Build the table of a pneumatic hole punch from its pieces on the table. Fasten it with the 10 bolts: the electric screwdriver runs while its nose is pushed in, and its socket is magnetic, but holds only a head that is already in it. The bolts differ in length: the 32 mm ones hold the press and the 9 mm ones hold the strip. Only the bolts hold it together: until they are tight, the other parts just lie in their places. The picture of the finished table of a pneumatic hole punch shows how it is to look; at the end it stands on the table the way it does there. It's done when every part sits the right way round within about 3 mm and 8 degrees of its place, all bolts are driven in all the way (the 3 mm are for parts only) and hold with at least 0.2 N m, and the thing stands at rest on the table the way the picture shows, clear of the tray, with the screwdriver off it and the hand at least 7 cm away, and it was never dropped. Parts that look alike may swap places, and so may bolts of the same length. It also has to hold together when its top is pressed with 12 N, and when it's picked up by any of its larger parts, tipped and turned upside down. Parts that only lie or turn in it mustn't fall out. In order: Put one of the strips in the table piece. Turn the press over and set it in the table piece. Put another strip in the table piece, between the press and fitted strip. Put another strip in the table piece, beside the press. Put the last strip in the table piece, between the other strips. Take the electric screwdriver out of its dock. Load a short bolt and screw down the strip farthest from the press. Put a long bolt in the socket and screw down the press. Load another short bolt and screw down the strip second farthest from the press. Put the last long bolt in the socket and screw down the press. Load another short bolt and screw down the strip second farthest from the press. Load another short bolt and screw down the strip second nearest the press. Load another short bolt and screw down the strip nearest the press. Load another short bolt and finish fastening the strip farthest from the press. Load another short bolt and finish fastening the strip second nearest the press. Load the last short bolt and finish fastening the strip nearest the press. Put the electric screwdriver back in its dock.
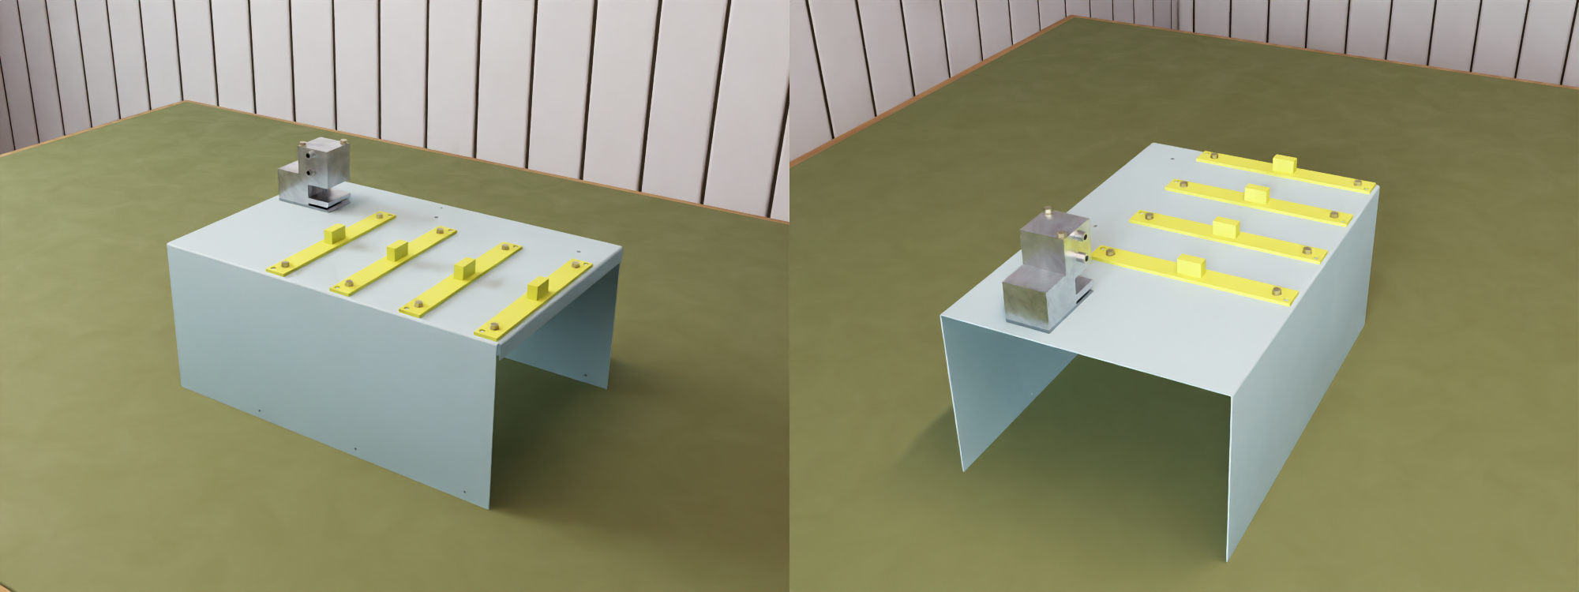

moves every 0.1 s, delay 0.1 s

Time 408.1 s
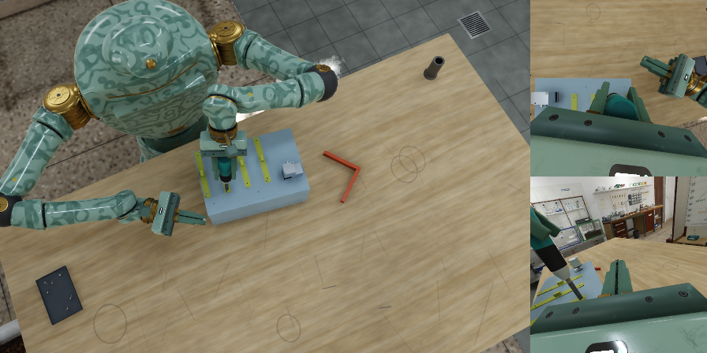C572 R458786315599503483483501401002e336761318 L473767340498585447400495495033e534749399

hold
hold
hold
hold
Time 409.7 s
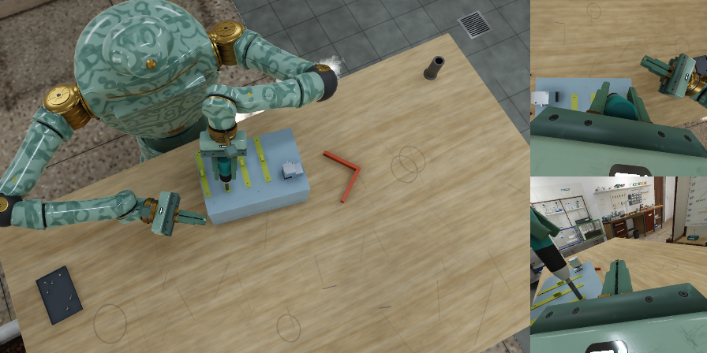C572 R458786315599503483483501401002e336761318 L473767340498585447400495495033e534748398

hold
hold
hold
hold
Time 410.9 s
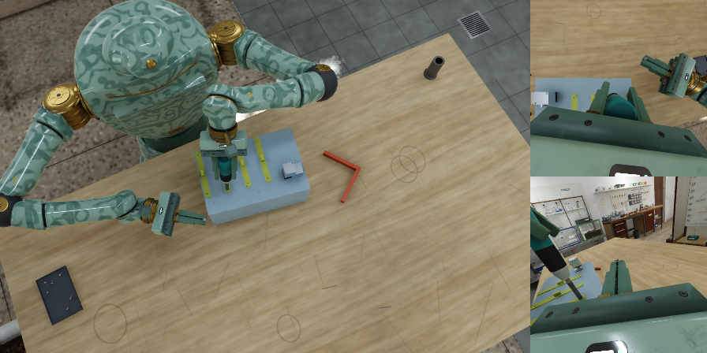C572 R458786315599503483483501401002e336761318 L473767340498585447400495495033e534748399

hold
hold
hold
hold
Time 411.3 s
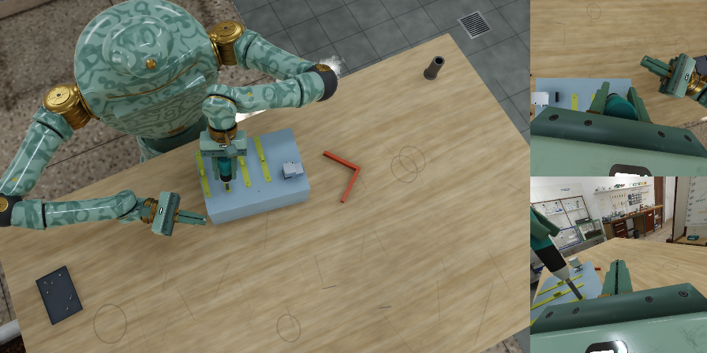C572 R458786315599503483483501401002e336761318 L473767340499585447400495495033e534748398

hold
L499500501501500500500
L499500501500500500514
L499500501500500500508
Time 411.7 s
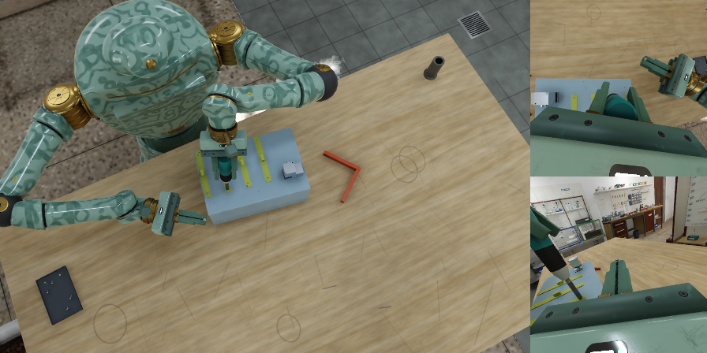C572 R459786315599503483483501401002e336761318 L473767340498584447400495495033e534748399

L500499500
hold
hold
hold
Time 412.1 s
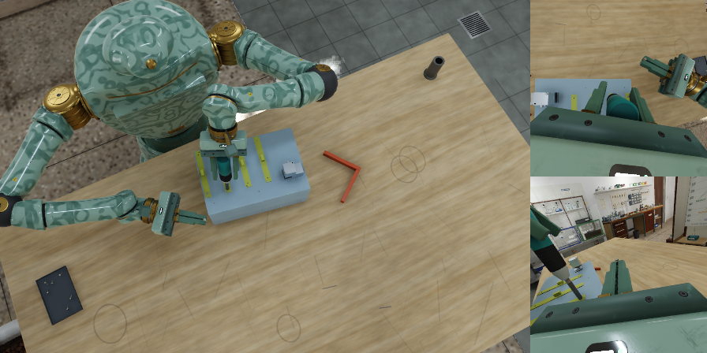C572 R458786315599503483483501401002e336761318 L473767340498585447400495495041e534748398

hold
L499501503
L499504506501500500500
L499506508
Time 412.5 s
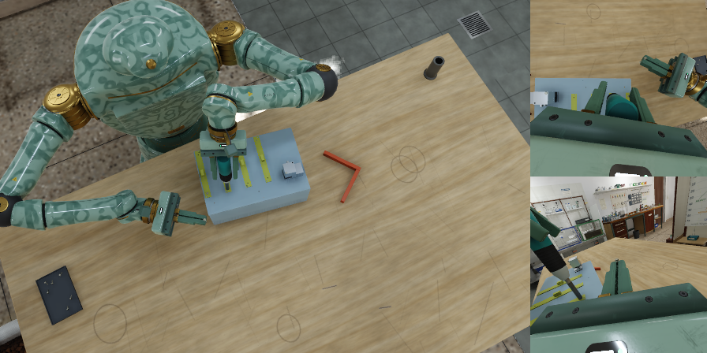C572 R458786315599503483483501401002e336761318 L472768341499585447400495495041e534748399

L499507509502500500500
L499506508
L500505506502500500500
L500503504
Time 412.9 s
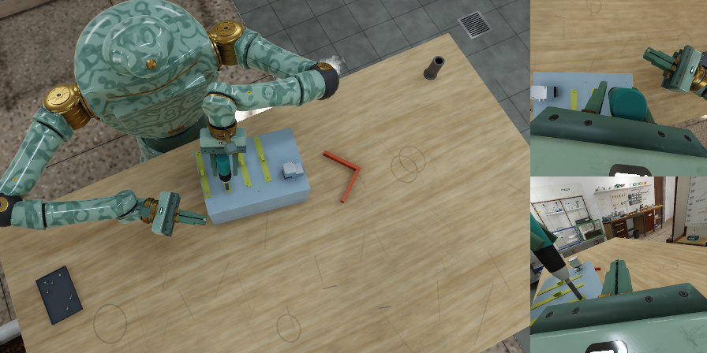C572 R458786315599503483483501401002e336761318 L472771344499586449400495495041e535748400

hold
hold
L500500500500500500460
hold
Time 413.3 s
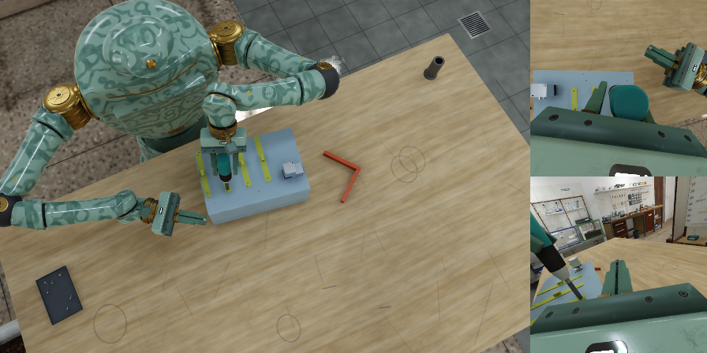C572 R458786315599503483483501401002e336761318 L472771344498586450400495495039e535748400

hold
hold
hold
hold
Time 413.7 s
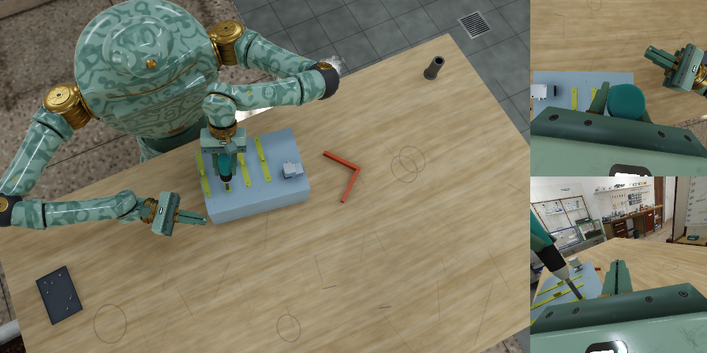C572 R458786315599503483483501401002e336761318 L472771344499586449400495495033e535749400

hold
hold
hold
hold
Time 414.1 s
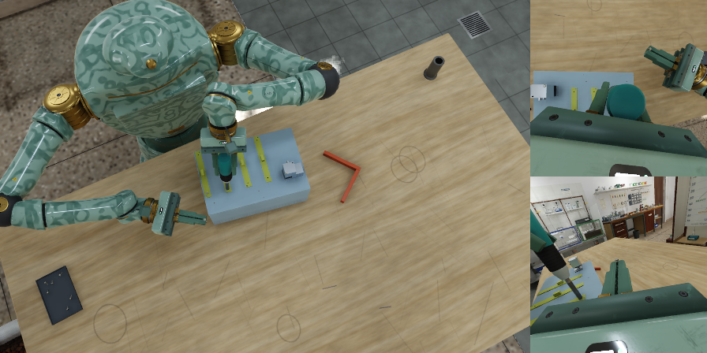C572 R459786315599503483483501401002e336761318 L472771344498586449400495495033e535749400

hold
hold
hold
hold
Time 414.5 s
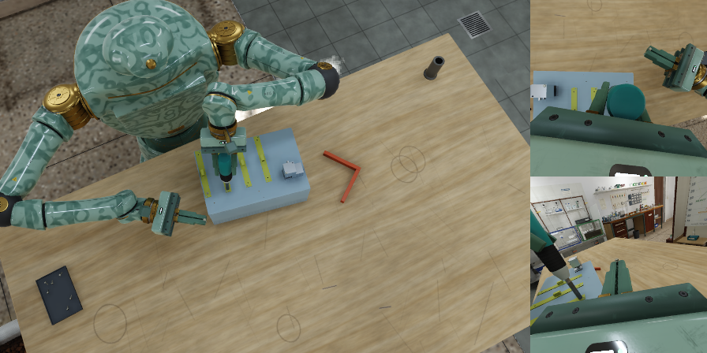C572 R458786315599503483483501401002e336761318 L472771344499586449400495495033e535749400

L499499502
L500500501
L500500501
hold
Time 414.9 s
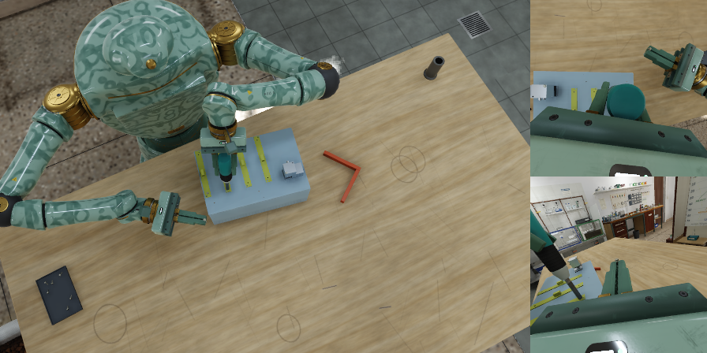C572 R458786315599503483483501401002e336761318 L472771344499586449400495495033e535749400

hold
hold
hold
hold
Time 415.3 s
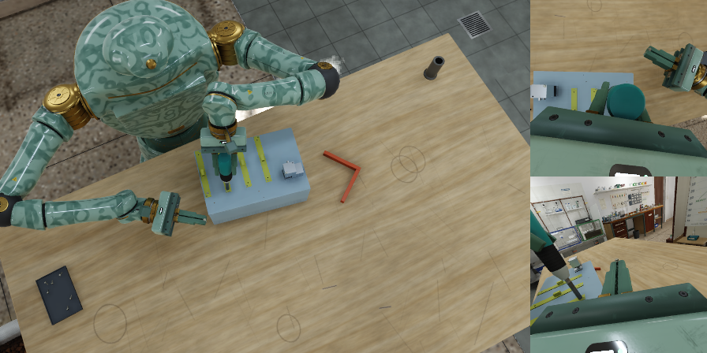C572 R459786315599503483483501401002e336761318 L472771344499586449400495495033e535749400

hold
hold
hold
hold
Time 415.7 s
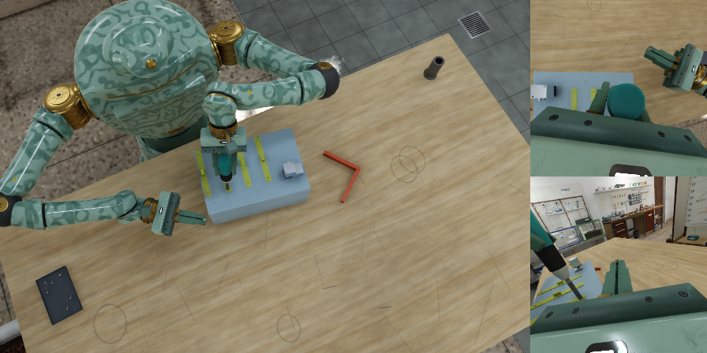C572 R459786315599503483483501401002e336761318 L472771344499586449400495495033e535749400

hold
hold
hold
hold
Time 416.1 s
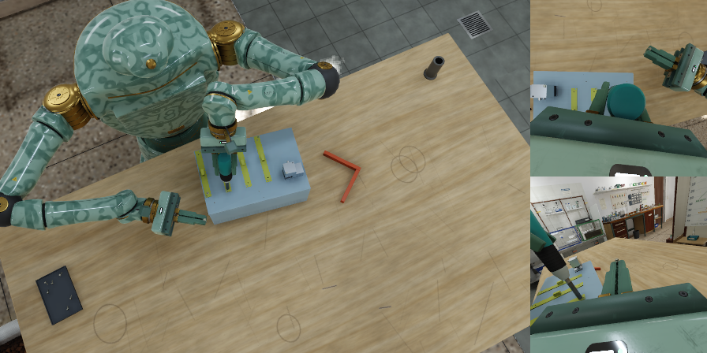C572 R458786315599503483483501401002e336761318 L472771344499586449400495495033e535749400

hold
hold
hold
L499500501
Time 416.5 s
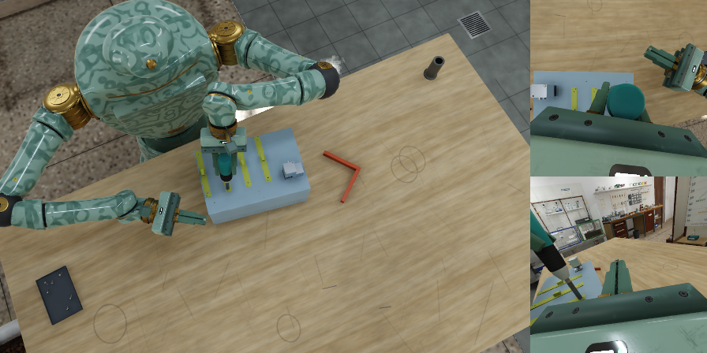C572 R459786315599503483483501401002e336761318 L472771344499586449400495495033e535748400

hold
hold
L500500501500500501500
hold
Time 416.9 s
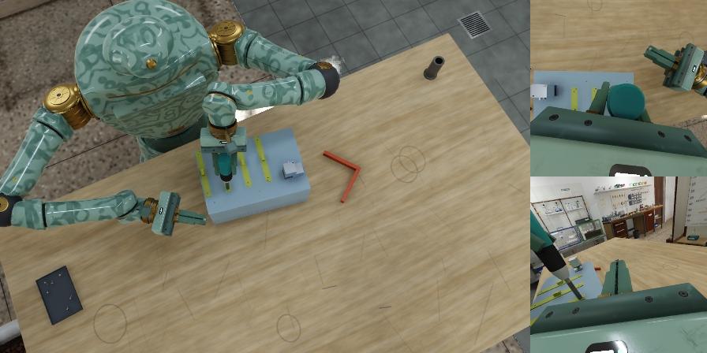C572 R458786315599503483483501401002e336761318 L472771344499586449400495495033e535749400

hold
hold
hold
hold
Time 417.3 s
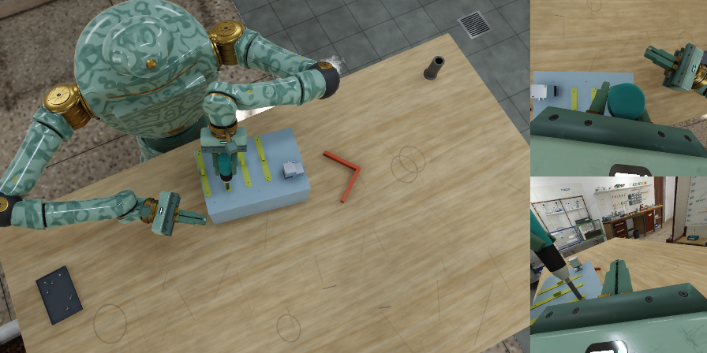C572 R459786315599503483483501401002e336761318 L472771344498586449400495495033e535749400

hold
hold
hold
hold
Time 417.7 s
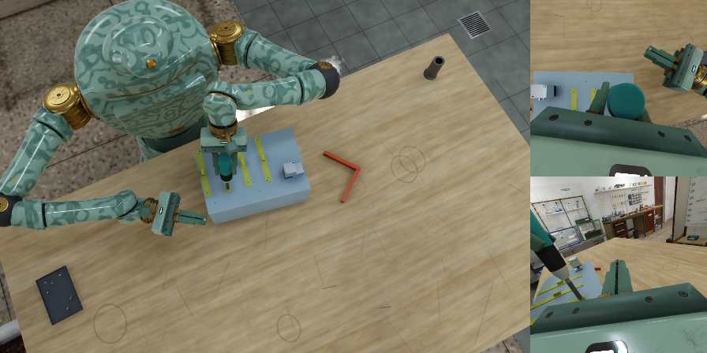C572 R459786315599503483483501401002e336761318 L472771344499586449400495495033e535749400

hold
L499501500
L499500501
L499501501
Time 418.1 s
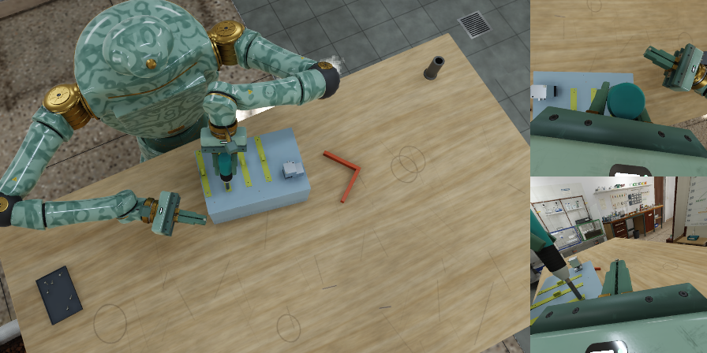C572 R459786315599503483483500401002e336761318 L472771344498586448400495495033e535749400

L499501501
hold
L499500501
hold
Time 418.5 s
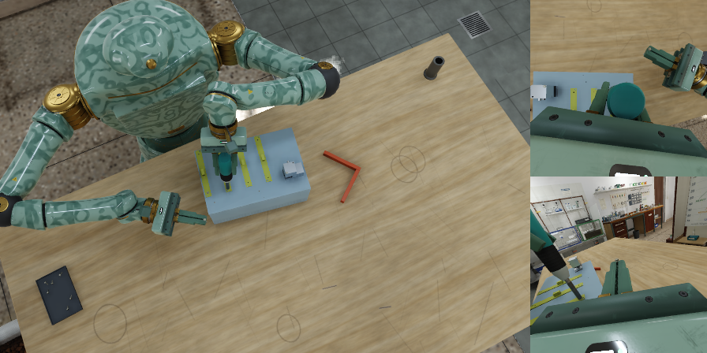C572 R459786315599503483483501401002e336761318 L472771344499586448400496495033e535749401

hold
hold
hold
hold
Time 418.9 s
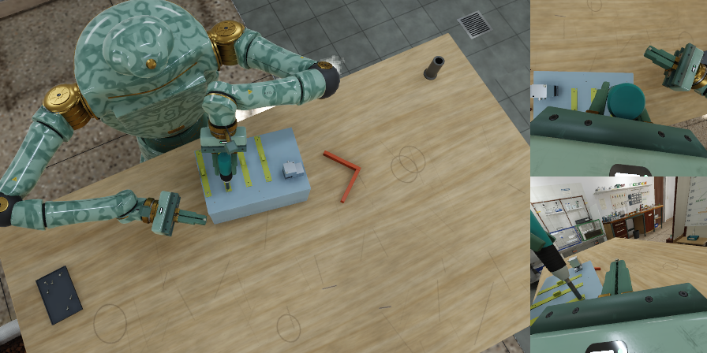C572 R458786315599503483483501401002e336761318 L472771344499586449400495495033e535748400

hold
hold
hold
hold
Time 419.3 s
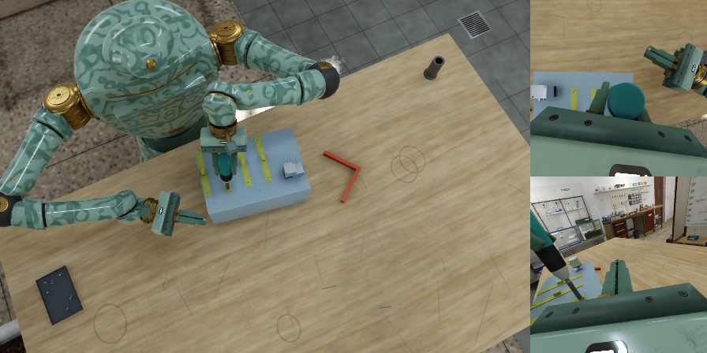C572 R459786315599503483483501401002e336761318 L472771344499586449400496495033e535749400

hold
hold
hold
hold
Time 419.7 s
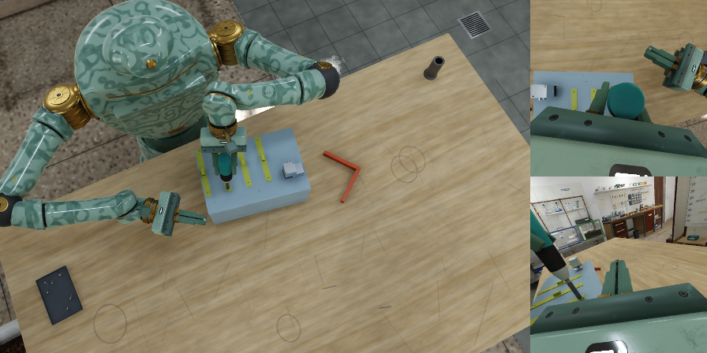C572 R458786315599503483483501401002e336761318 L472771344499586449400496495033e535748400

hold
hold
hold
L500501502500500502500
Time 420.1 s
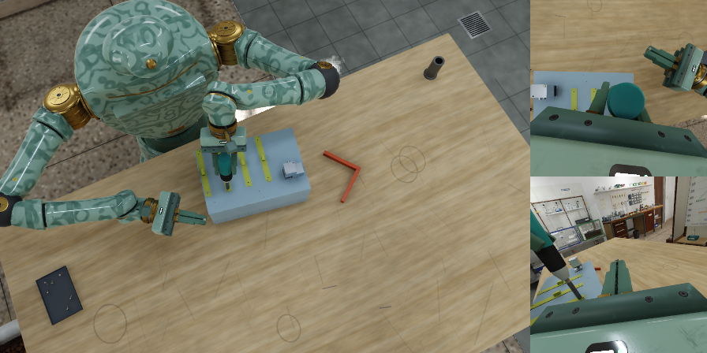C572 R458786315599503483483500401002e336761318 L472771344499586449400495495033e535749400

L501500505498500502500
L501499506496500503500
L502499506496500503500
L501499504498500503500
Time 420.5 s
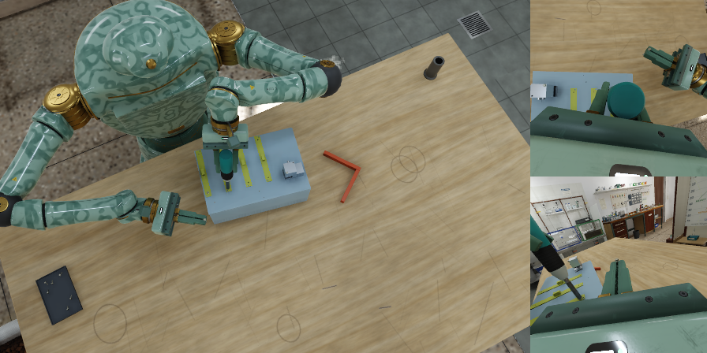C572 R459786315599503483483500401002e336761318 L473771346497583445400494495033e537750402

hold
L500500501
hold
L499500502
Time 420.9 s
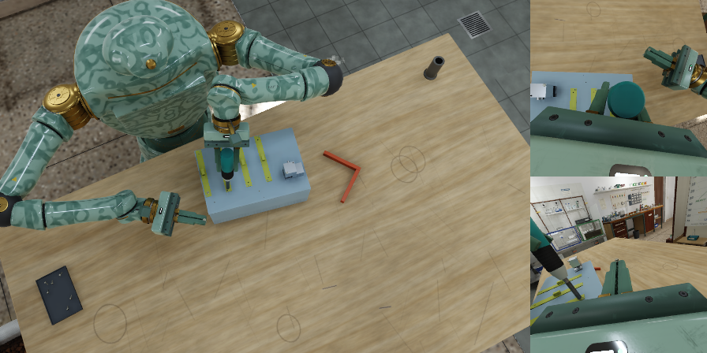C572 R458786315599503483483501401002e336761318 L474771346496582443400492495033e538751404

hold
L499501501
L499500501
hold
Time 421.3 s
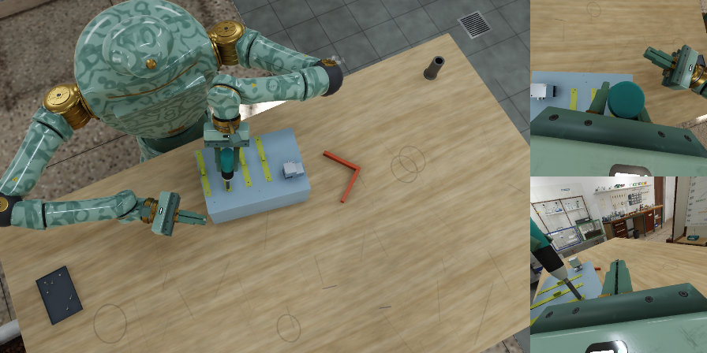C572 R458786315599503483483501401002e336761318 L474771346496582443400492495033e538751404

hold
hold
hold
hold
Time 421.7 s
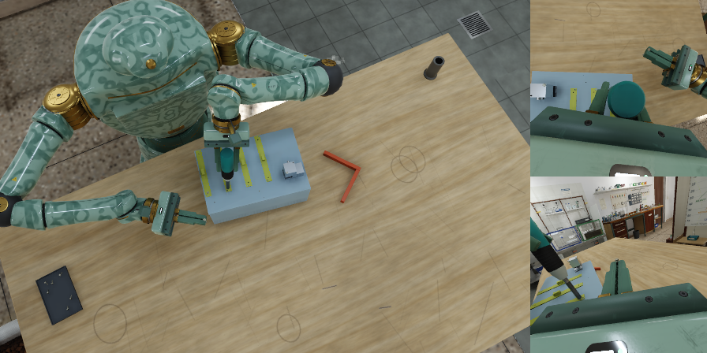C572 R459786315599503483483501401002e336761318 L474770347496582443400492495033e538751404

hold
hold
hold
hold
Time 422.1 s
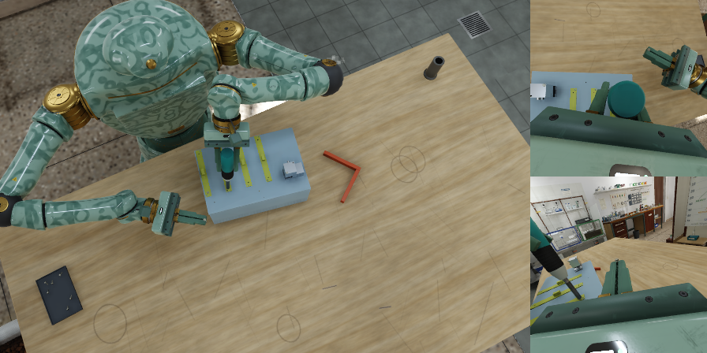C572 R459786315599503483483501401002e336761318 L474770346496582443400492495033e538751404

hold
hold
hold
hold
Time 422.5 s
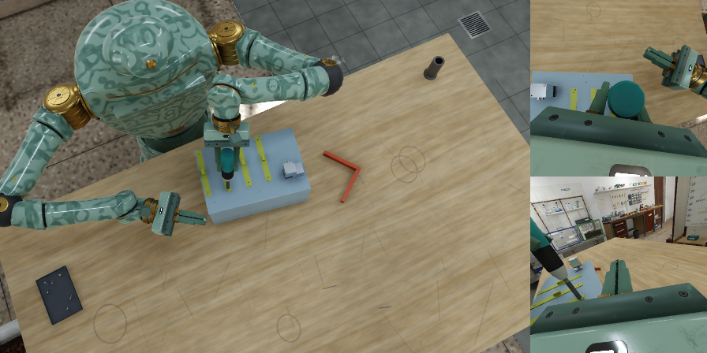C572 R458786315599503483483501401002e336761318 L474770346496582443400492495033e538751404

hold
hold
hold
hold
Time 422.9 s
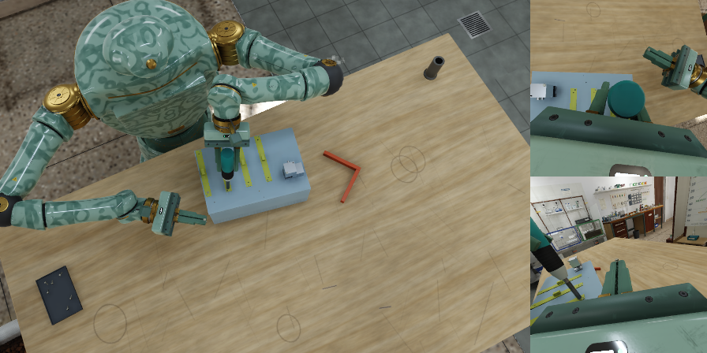C572 R459786315599503483483501401002e336761318 L474770346496582443400492495033e538751404

hold
L500500502500500502500
L501499504498500503500
L502500505497500503500
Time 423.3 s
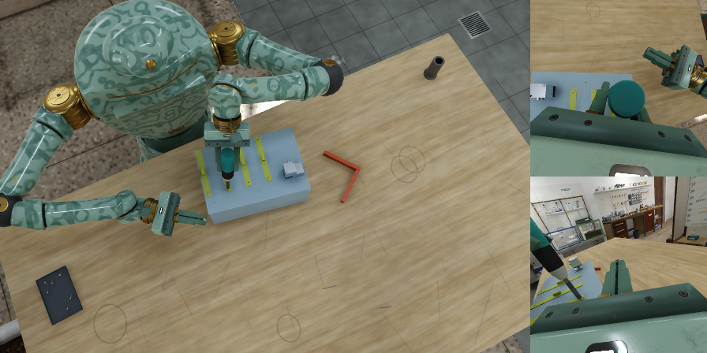C572 R459786315599503483483501401002e336761318 L474770347496581442400492495033e539751405

L503499506496500505500
L504500506497500504500
L503500505498500503500
L502499503
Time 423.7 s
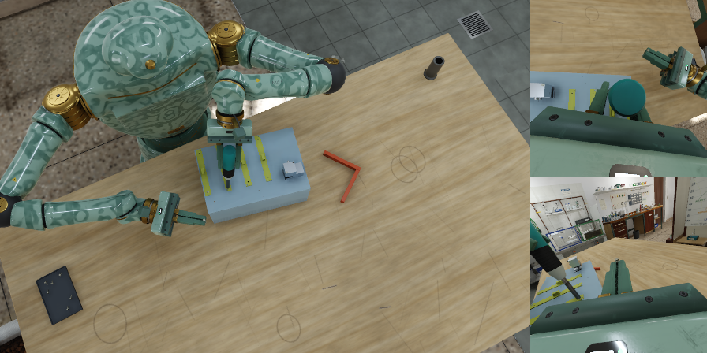C572 R458786315599503483483501401002e336761318 L474770348493578438401489496033e541754407

L502499502
hold
hold
hold
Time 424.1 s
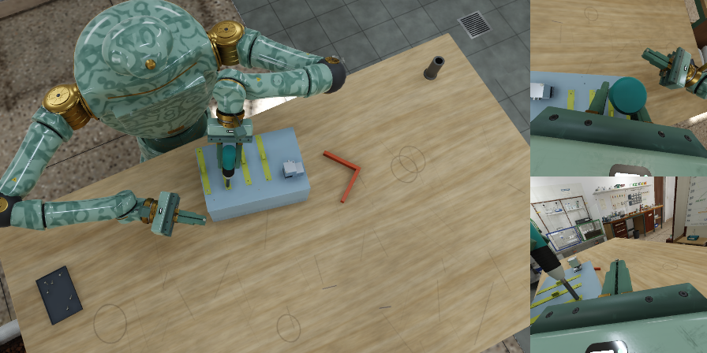C572 R458786315599503483483501401002e336761318 L474770348493578438401488496034e541754408

hold
hold
hold
hold
